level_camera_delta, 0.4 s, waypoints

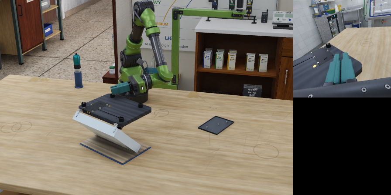R -138 640 1543, -95 16 -26, -26 1 96, 6. Camera 840, 0 40 92, 100 1 0

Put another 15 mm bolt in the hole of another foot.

R500500500500500500515
